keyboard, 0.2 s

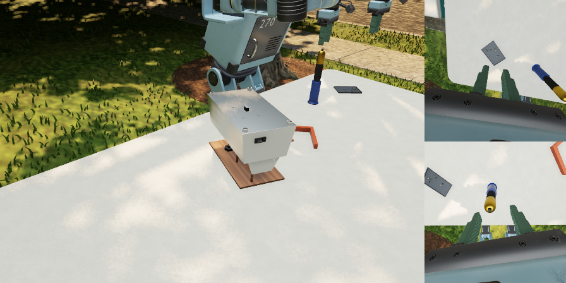R 459 339 1403, -1 100 0, -58 -1 -81, 56. L 712 324 1536, -1 100 0, -74 -1 -67, 25. Base. Camera 620, 1 51 86, 100 -1 0

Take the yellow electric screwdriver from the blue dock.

R> d5 r1 w12 e2
